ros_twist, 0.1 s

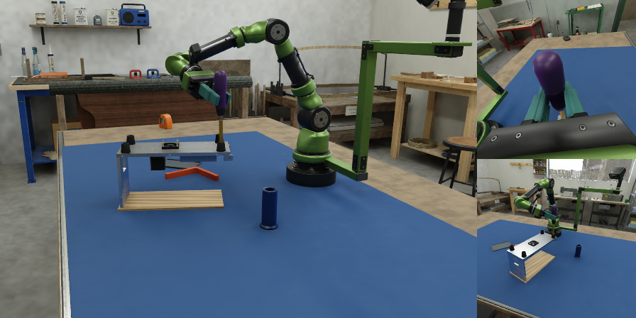R 370 117 311, -32 87 -37, 94 34 0, 29. Camera 768 1223 473, -36 -89 -27, -93 38 1

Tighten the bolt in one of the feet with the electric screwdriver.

twist: {linear: {x: 0.003, y: -0.002, z: -0.011}, angular: {x: 0.00, y: 0.00, z: 0.00}}
gripper: {position: 0.000}
